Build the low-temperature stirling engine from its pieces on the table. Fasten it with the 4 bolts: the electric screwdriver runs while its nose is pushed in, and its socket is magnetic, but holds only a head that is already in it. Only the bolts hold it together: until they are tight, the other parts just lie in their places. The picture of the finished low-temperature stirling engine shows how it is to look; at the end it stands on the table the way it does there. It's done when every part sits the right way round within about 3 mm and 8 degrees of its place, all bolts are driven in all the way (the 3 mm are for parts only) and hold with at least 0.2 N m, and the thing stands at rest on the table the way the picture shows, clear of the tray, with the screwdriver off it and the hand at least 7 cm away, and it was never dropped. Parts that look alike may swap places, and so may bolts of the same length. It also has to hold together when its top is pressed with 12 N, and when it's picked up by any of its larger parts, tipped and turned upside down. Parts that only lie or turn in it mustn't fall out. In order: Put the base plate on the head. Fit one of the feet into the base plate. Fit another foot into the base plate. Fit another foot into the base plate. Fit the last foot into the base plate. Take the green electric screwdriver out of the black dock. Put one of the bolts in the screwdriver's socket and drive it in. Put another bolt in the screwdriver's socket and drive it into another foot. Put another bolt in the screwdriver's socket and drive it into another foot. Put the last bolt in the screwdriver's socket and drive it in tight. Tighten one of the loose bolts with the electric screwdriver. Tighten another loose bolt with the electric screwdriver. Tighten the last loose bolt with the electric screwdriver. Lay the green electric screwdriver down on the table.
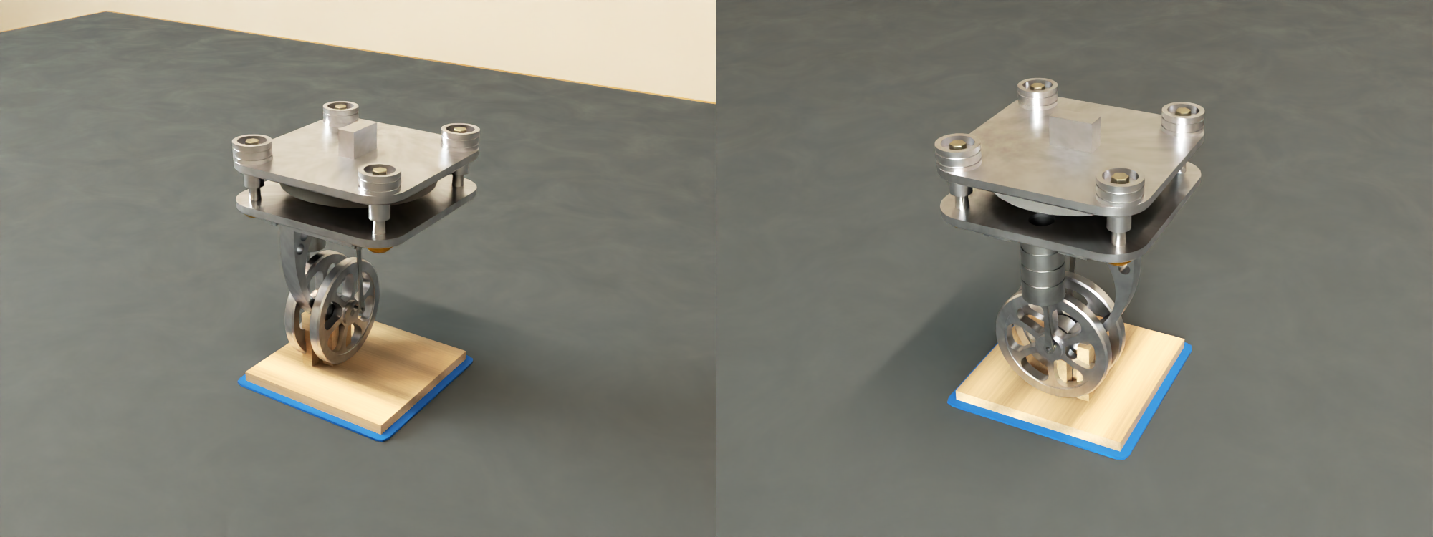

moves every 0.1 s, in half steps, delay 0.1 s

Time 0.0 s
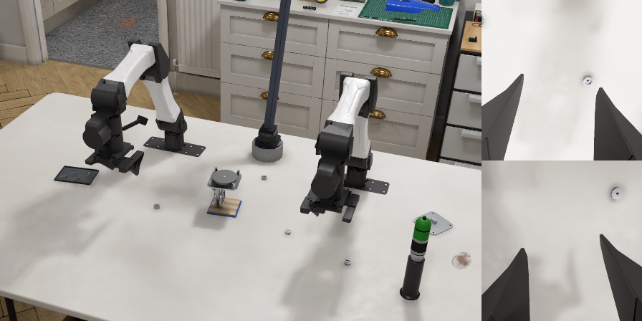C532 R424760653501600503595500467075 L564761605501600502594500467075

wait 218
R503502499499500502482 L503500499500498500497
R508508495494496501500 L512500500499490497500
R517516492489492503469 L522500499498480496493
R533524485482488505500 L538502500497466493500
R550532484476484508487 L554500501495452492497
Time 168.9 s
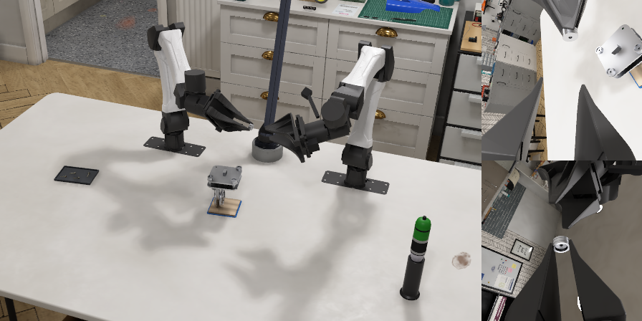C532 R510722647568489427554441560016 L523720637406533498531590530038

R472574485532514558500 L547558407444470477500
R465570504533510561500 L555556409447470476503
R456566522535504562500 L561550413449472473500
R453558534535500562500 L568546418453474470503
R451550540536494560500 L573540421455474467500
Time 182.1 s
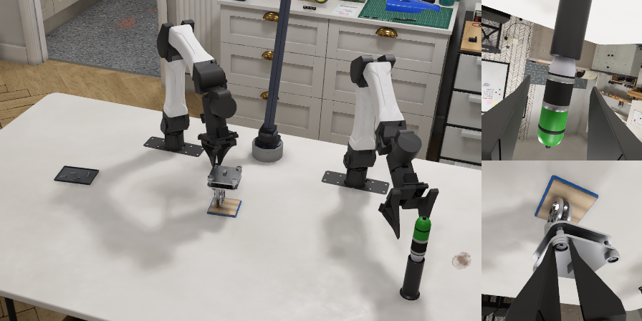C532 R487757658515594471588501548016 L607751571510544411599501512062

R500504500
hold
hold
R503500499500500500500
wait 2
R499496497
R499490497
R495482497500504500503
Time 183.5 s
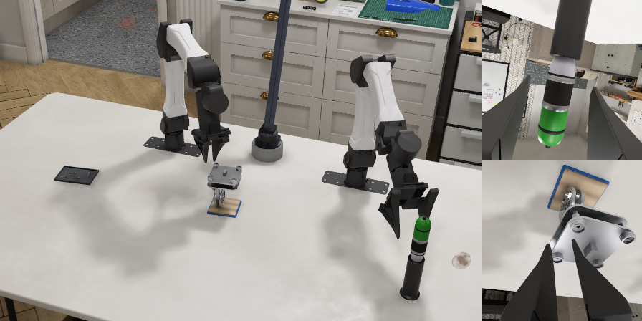C532 R481752655511594469593501536022 L607751571510544411599501512062

R397506473506556494500
R392516477508556495500
R391522486508556495500
R388526491510556495500
R388526498509556494497
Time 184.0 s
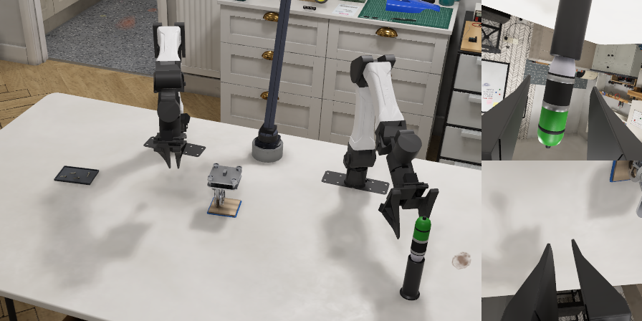C532 R456754648500595470599497491021 L607751571510544411599501512062

R388530505510556495500
R392528515509554494500
R393528520509554494500
R393526527507554493500
R395526531507554493500
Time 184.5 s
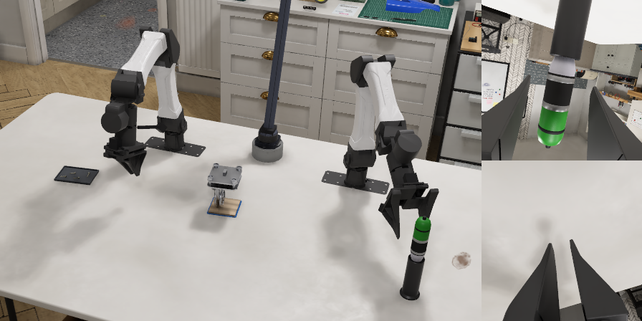C532 R428761650493597479584495446018 L607751571510544411599501512062

R396526539507556493496
R400526546507556493500
R404528555507556493500
R408532560507554493500
R415536565508552491500
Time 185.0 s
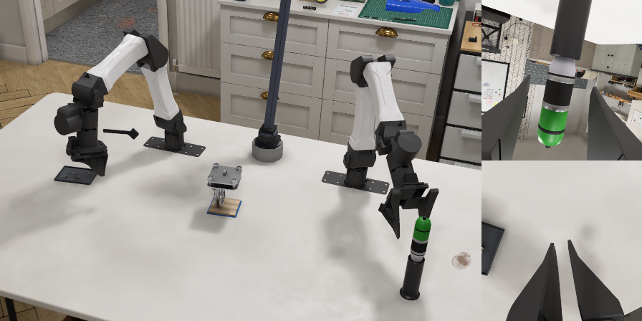C532 R403767661491599489550495413014 L607751571510544411599501512062

R422540569509550489500
R430542570507548488503
R441544567507544488500
R455538557507536488495
R471530543506526490500
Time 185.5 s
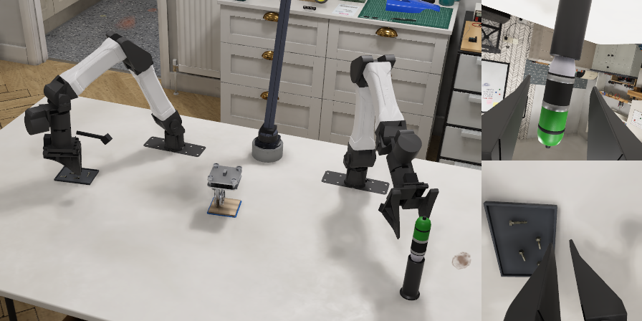C532 R385777677496600498510499401017 L607751571510544411599501512062

R483520527504516493500
R492510514
hold
hold
hold
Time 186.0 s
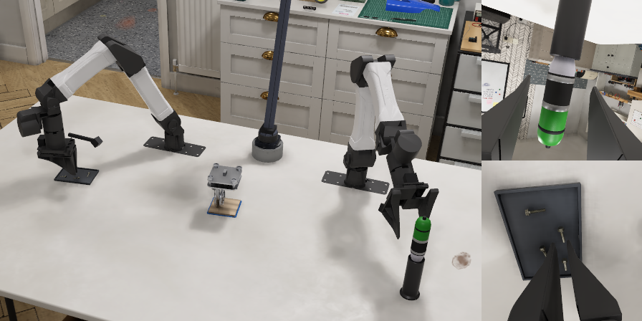C532 R381781683501600502498502400012 L607751571510544411599501512062

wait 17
L504498493
L505498489499500497500
L506498480
L510498473498498499500
L509498463
L510498461497500498500
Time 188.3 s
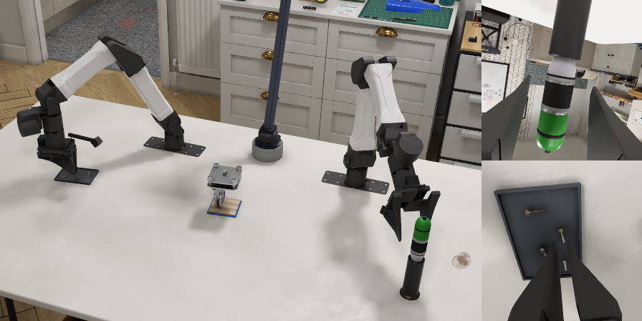C532 R381781683501600502498502400012 L608751568510544411599500512062

L509500463
L509500468
L506500471
L505498477
L506498487
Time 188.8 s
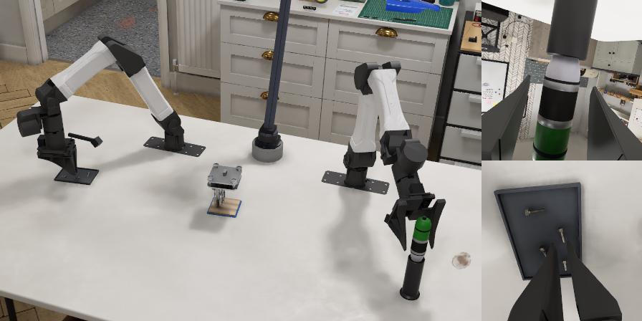C532 R381781683501600502498502400012 L609751560510543410599500511062

L507498493
L503500495
L502500497500498500460
L502498497500500500460
L506498499500500500460
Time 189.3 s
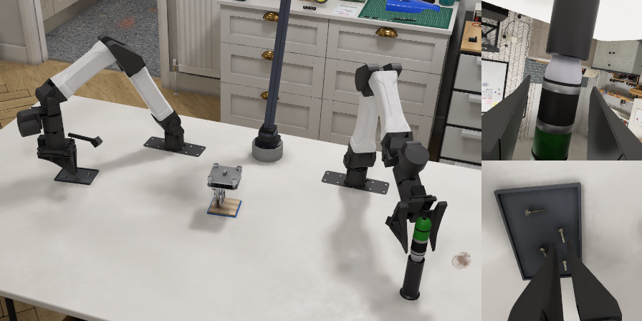C532 R381781683501600502498502400012 L609751559511543410599500512053

L504500498500498500490
L504500498500498500490
L504500498500498500490
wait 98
R500504500
R500508500
R501514498
R503518499501502498500
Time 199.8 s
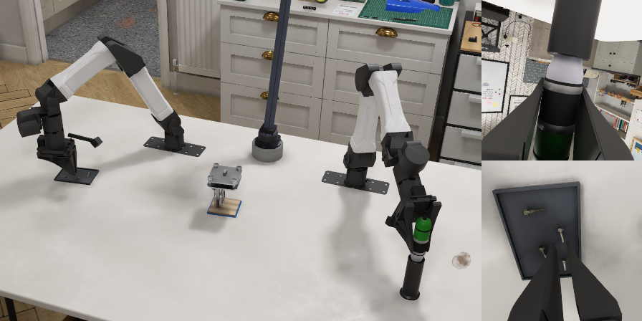C532 R381781683500600502498502400012 L609751559510543410599500511036

R502520501
R502518501
R502516501
R502514501
hold
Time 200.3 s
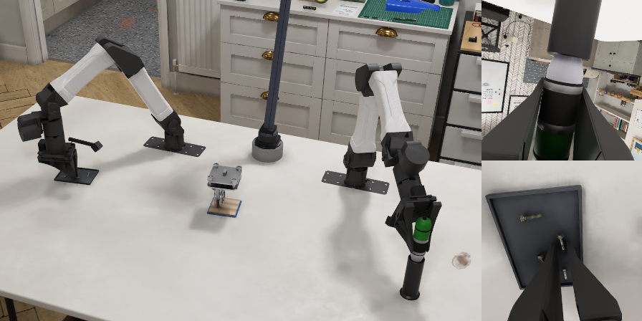C532 R381785683501600502497502400012 L609751559510543410599500511036

R501508498
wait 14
R502508501500500500497
hold
R502508497500500500497
hold
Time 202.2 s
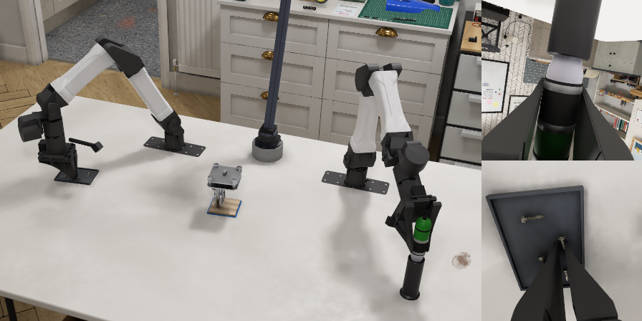C532 R381785683500600502497502400008 L609751559510543410599500511036

R499508497498502499497
hold
hold
R502508497500500500500
hold
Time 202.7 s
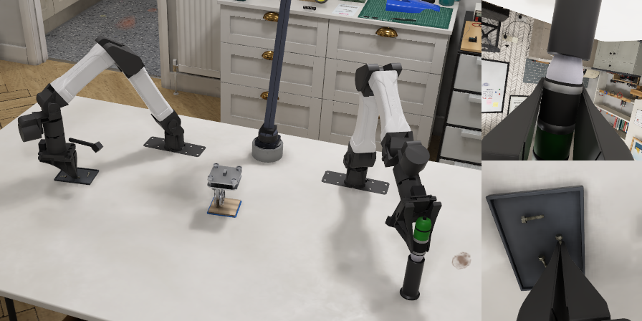C532 R381785683501600502497502400001 L609751559510543410599500511036

R501508498500500500506
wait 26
L504498498498498499500
R501502498 L505492496497498498500
R502496497 L508484491494498499500
R507486493498500496500 L507470488489498498500
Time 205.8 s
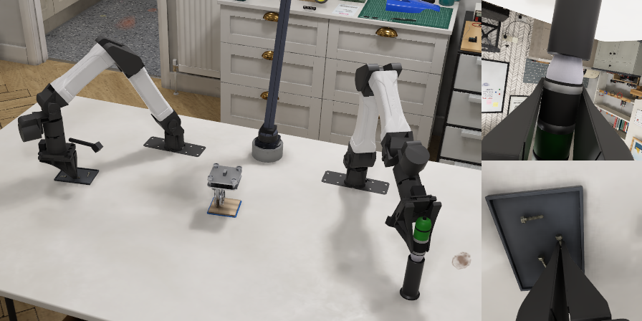C532 R381785683500600502497502400002 L609751559510543410599500511036

R515476483494500494500 L506450483485498498500
R528468470490498494500 L507426478482498496500
R545466458485498490500 L506402475477498495500
R564466446481498486500 L510378476474498496500
R579470441479498480500 L509358478
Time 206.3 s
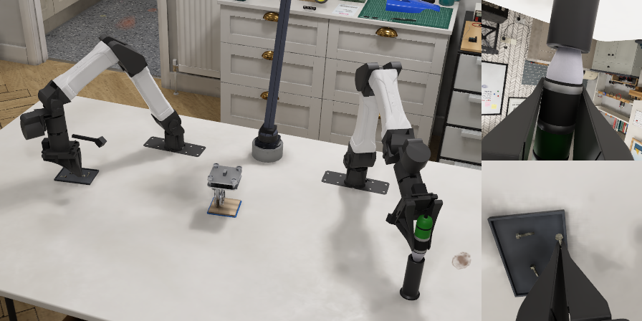C532 R388779677507600494498495400002 L609748558511544411599500512036

R589472440480496476500 L504344479472500496500
R593472445480496471500 L503340480
R598472448482498468500 L502344482
R602474453485498467500 L501352484
R605474457487498464500 L490360486474504496500
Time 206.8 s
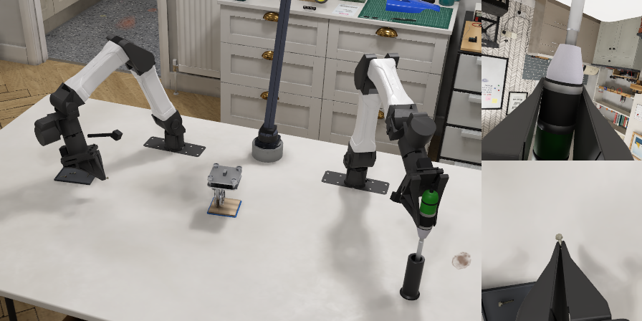C532 R410773663530593479497479402002 L609730558511543410599500512036

R605472464489498460500 L471370486473510497500
R606468470492498460500 L443384486473516497500
R608466475495498459500 L418398484472524499500
R608460478497498456500 L398410486474530500500
R606456481501498453500 L388414491473534502500
